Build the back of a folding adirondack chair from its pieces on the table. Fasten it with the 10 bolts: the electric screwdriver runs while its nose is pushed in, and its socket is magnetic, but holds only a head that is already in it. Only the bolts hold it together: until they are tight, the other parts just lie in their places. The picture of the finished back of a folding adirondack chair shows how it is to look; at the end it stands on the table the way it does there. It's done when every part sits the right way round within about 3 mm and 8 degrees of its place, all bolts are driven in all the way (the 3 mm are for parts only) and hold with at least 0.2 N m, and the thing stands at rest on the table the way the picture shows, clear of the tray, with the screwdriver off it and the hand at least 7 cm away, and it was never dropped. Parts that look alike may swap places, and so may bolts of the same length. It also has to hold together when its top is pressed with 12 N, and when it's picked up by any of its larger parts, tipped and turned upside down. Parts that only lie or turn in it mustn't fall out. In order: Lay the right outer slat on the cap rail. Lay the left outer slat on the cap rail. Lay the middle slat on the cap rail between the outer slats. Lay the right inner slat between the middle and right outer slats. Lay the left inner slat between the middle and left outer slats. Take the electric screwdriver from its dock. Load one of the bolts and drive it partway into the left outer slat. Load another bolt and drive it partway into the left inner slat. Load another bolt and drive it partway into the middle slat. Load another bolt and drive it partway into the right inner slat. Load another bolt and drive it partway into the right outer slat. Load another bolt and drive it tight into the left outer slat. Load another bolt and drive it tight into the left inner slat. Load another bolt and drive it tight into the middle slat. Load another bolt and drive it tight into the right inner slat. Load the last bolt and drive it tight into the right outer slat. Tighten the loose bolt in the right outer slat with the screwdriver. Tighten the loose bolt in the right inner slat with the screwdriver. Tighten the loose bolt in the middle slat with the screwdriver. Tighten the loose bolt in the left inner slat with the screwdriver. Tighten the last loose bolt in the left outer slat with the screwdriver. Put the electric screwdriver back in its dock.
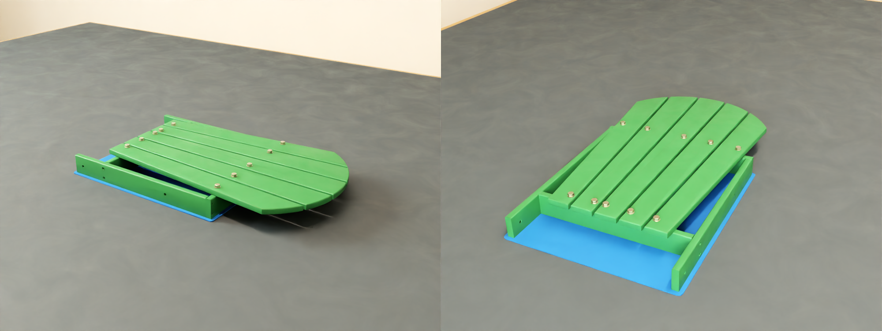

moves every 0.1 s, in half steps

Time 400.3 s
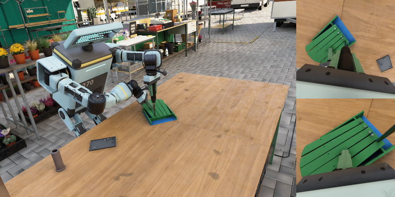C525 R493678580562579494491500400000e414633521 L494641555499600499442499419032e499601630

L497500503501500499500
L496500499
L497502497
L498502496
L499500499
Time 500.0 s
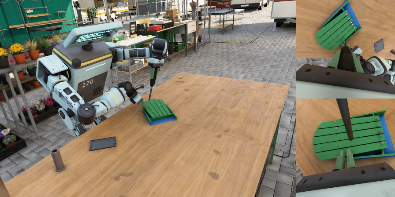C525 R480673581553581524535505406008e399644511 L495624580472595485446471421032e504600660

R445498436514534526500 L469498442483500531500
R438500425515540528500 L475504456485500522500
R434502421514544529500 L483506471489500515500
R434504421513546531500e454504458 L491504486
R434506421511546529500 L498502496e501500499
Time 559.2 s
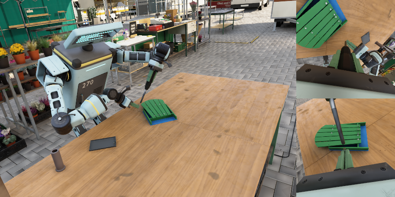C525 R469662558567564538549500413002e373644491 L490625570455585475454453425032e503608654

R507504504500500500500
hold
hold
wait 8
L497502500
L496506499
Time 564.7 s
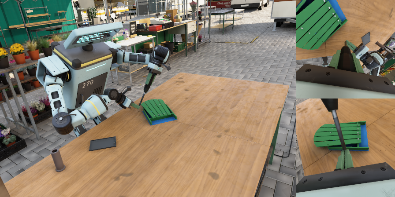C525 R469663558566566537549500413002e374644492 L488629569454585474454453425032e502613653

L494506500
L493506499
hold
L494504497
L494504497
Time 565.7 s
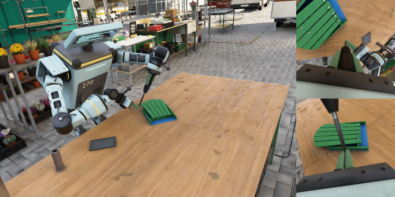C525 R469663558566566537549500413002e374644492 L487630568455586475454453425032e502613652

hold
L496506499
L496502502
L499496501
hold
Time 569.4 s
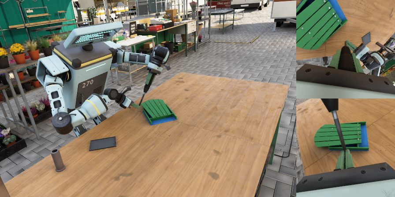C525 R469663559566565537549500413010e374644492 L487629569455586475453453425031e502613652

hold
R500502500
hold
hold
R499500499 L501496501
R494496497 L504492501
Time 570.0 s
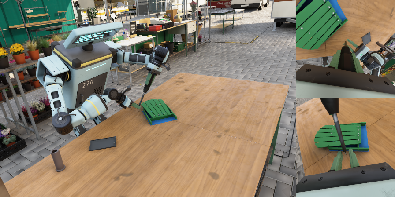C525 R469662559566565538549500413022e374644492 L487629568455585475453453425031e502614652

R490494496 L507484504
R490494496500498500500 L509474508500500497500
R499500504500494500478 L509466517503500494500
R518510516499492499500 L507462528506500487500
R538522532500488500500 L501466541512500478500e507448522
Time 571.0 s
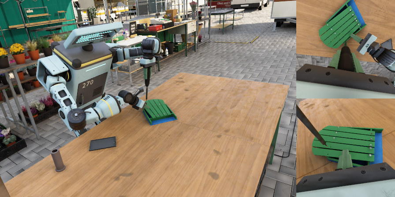C525 R486673572559565548563500423000e389646502 L486626588491599494442490419031e504595663

R515528511500498500500 L489552536513500480500
R506518503 L493542523509500487500
R501510501 L498530511505500494500
R500508500 L499516504e500500503
R500506500e499498499 L499506501
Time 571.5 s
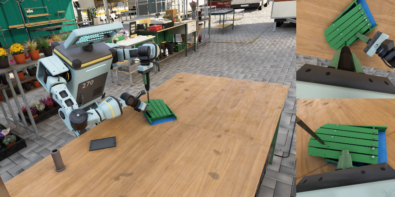C525 R487677573559565549564500423000e390648504 L485636592499600500442500419031e504598665

R500506500
R500506500
R499510501
hold
R499506499
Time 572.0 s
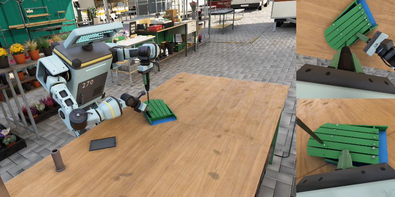C525 R487678573559564549564500423000e390647504 L485636592499600500442500419031e503597666

R499506499500500500500
hold
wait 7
L501500499
L503504497
L504508496
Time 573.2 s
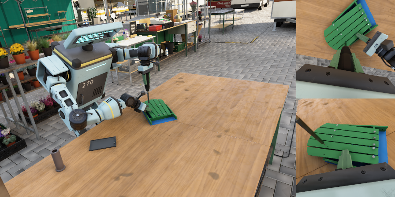C525 R487678573559564549564500423000e390647504 L485636592499600500442500419031e503597665

L504508496
L503506497
L501504499
L501502499
L500502500
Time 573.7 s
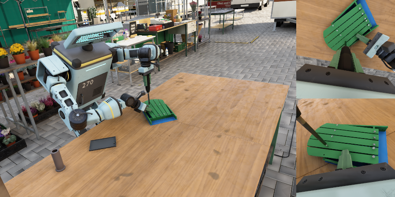C525 R487678573559564549564500423000e390647504 L486638591499600500442500419031e504598665

L500502500
L501502501
L501502501
L500502500
L500502500
hold
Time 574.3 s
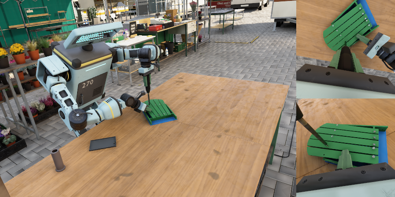C525 R487678573559564549564500423000e390647504 L486639592499600500442500419031e503599665

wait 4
L500500500
hold
hold
L501500499
hold
L500500500
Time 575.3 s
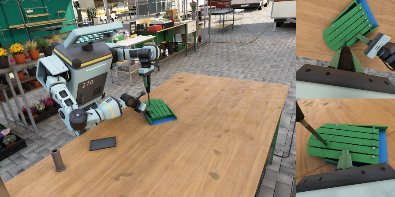C525 R487678573559564549564500423000e390647504 L486640591499600500442500419031e503599665

L500500500
L500502500
L500502500
L500502500
hold
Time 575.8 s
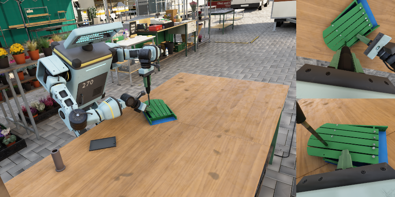C525 R487678573559564549564500423000e390647504 L486640592499600500442500419031e503600665

L500500500
hold
hold
hold
Le493584478
hold
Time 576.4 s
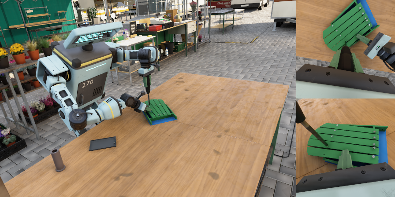C525 R487678573559564549564500423000e390647504 L486640591499600500442500419031e503605664

L501504501
L499498501500500497500
hold
L496498499500500500500
L497502497
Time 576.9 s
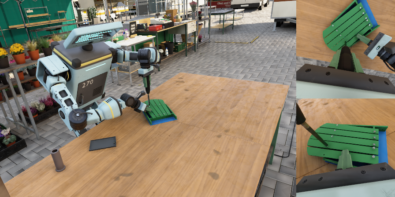C525 R487678573559564549564500423000e390647504 L485641592500600500442500419031e503610663

L498502496
L501502496
L503502497
L504502498
L504500501
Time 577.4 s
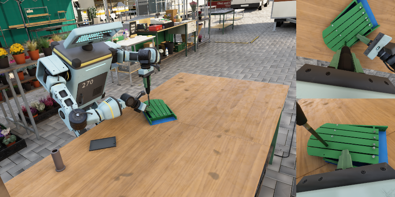C525 R487678573559564549564500423000e390647504 L486641591499600501442500419031e503610662

hold
L503502503
L500502503
L497500503
L496500502
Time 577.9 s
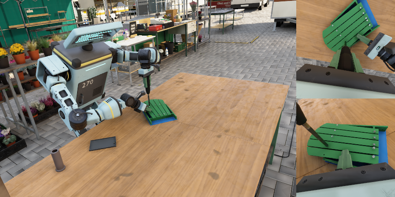C525 R487678573559564549564500423000e390647504 L485641592500600500442500419031e503611663

L497502497
L498500496
L500500497
hold
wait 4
Le495534490
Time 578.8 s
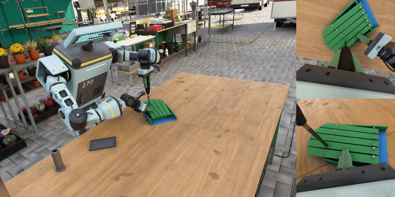C525 R487678573559564549564500423000e390647504 L485641591500600500442500419031e503611662

hold
hold
hold
hold
L500502500
L503504500
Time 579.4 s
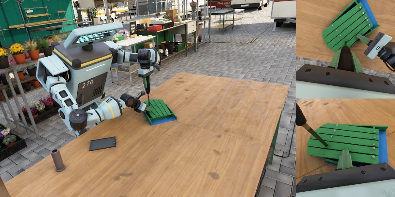C525 R487678573559564549564500423000e390647504 L485641591500600500442500419031e502615661

L506506500
hold
L503506500
hold
hold
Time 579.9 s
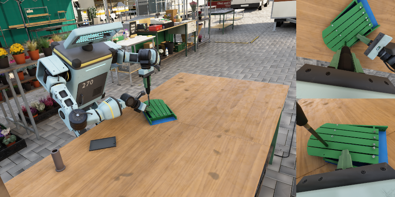C525 R487678573559564549564500423000e390647504 L486641591499600500442500419031e502615661

L503506500
L503508500
hold
hold
hold
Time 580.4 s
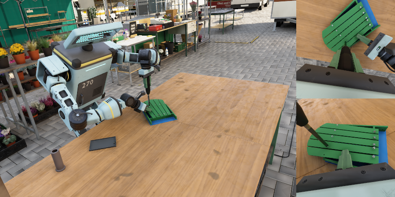C525 R487678573559564549564500423000e390648504 L486642591499600500442500419031e502615661

hold
hold
L501508499
hold
hold
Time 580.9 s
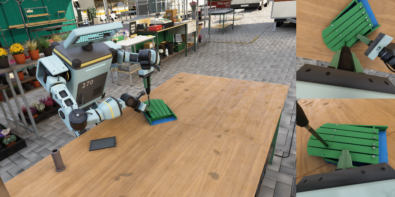C525 R487678573559564549564500423000e390648504 L486642591499600500442500419031e502615661

L503506500
hold
hold
hold
L503508500
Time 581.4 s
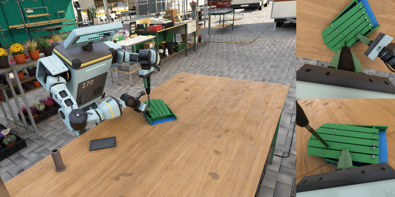C525 R487678573559564549564500423000e390648504 L486642591499600500442500419031e502615661

hold
hold
hold
hold
hold
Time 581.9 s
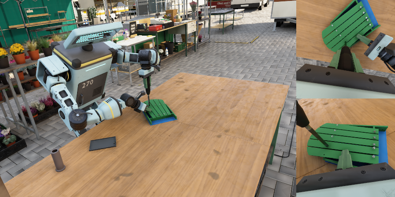C525 R487678573559564549564500423000e390648504 L486642591499600500442500419031e502615661

hold
L501508499
hold
hold
hold
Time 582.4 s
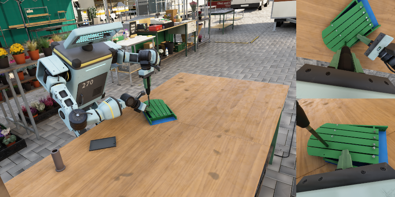C525 R487678573559564549564500423000e390648504 L486643591499600500442500419031e502615661

hold
L503508500
hold
hold
hold
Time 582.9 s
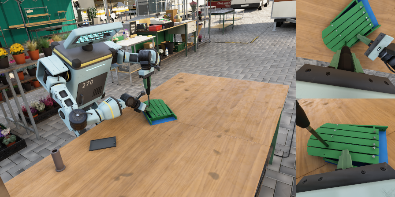C525 R487678573559564549564500423000e390648504 L486643591499600500442500419031e502616661

hold
hold
L503508500
hold
hold
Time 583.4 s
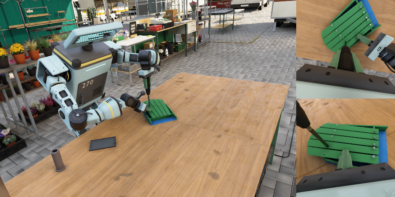C525 R487678573559564549564500423000e390648504 L486643591499600500442500419031e502616662

hold
L503508500
hold
hold
hold
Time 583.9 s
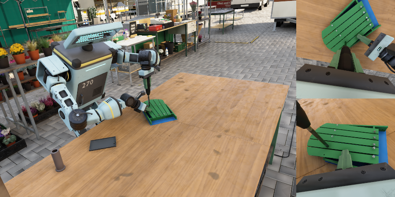C525 R487678573559564549564500423000e390648504 L486643591499600500442500419031e502616662

hold
L501508499
hold
hold
L503506500
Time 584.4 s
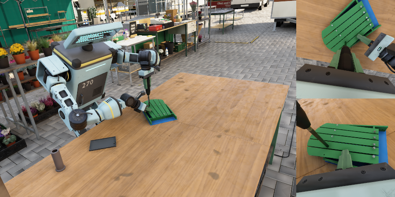C525 R487678573559564549564500423000e390648504 L486643591499600500442500419031e502616661

hold
L503508500
hold
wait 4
Le490542488
hold
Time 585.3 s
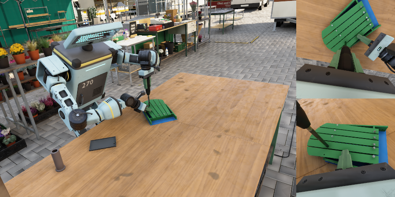C525 R487678573559564549564500423000e390647504 L486643591499600500442500419031e501619660

hold
hold
hold
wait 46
L503504500e502494504
R500504500 L503502500e505486507
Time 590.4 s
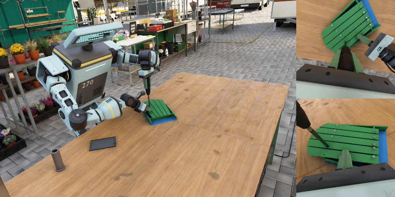C525 R487678573559564549564500423000e390648504 L486643591499600500442500419031e501620660

R500500500 L503498500
R499494499 L501492499e503478506
R497484497500502503500 L503482497499500499500e507464507
R495476493503504506514 L504466493497500503500e509454505
R486476482506512514509 L502450483493500510500e510446501
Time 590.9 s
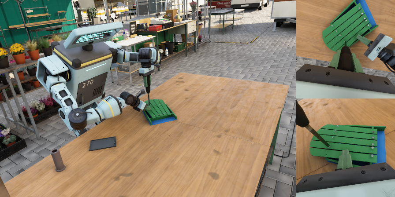C525 R486674572558565548562503421005e390646503 L486638590497600499442498419031e502613661

R480478471512522522500 L503440473490500517500e508440500
R471494460516530530500 L507438463486500525500e507444498
R469498453519536536500 L510438453482500529500e504454493
R465504449518540540500 L512454446480500534500
R464502451518542540500 L510472444480500534500
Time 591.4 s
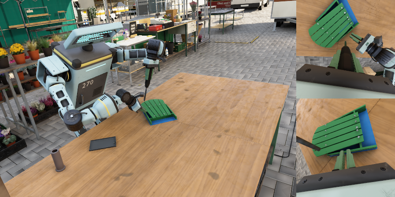C525 R478672560550576542528531409008e386645499 L488624578471594484446470421031e504601659

R464504451516544539500 L509492449482500532500
R465504452516546536500 L508504459484500526500
R464504451514548535500 L504508474490498517500
R464504451512548535500 L502506486493498510500
R464504448510548533500
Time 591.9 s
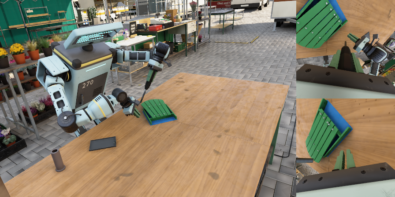C525 R469673548541585534480544413008e380645495 L490624570455586475453453425031e503606655

R464504448510548531500 L500500497
R464504448509550532500
R464502451507552531500
R464502451506552529500
R462502449504552528500
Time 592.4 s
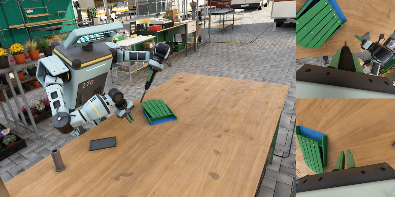C525 R458674533528593523427536442008e375644492 L490625570455586474453453425031e503607655

R464502448503554527500
R464502448501556525500e482488487
R462502449500556524500
R464502448498556523500
R462502449497556521500
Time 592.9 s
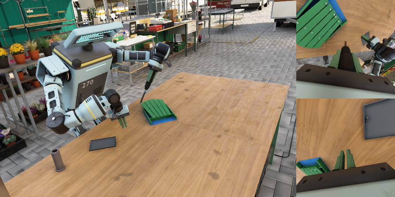C525 R449674520516598513403518483008e370641488 L490625570455586474453453425031e503606655

R464502448495556520500
R462502449495556520500e484478482
R464504451494554519500e482468475
R470508456492548515500e483466477
R476514467493538510500
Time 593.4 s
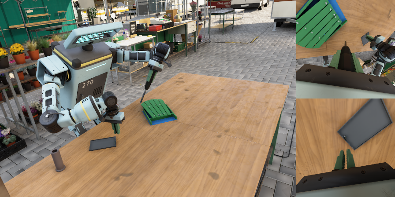C525 R439676505503600502407502536008e365636484 L490625570455586474453453425031e503606655

R483520477495524506500
R490526488497512503500
R496520496499506501500
R499512499
hold
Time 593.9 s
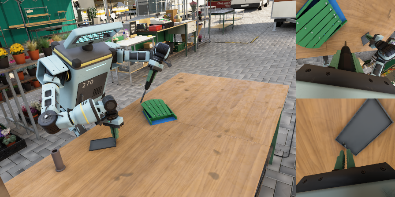C525 R437681503500600500411500545008e363637484 L490625570455586474453453425031e503606655

hold
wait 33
R500502500500500500492
R498504496
R498504493
R498504490
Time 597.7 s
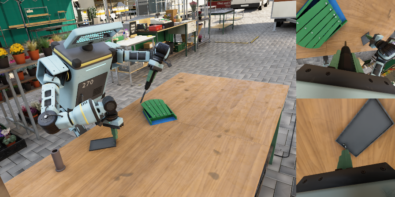C525 R437681502500600500411500545000e362637483 L490625570455586474453453425031e503606655

R498506490
R497506489
R497504489
R498504490
R498506490
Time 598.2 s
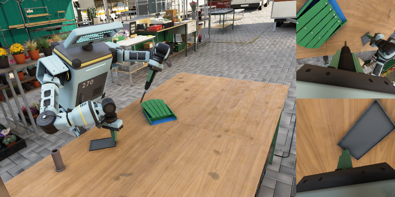C525 R436683499500600500411500545000e361637483 L490625570455586474453453425031e503606655

R498506490
R498504493
R498504496
R500504497
R500504497
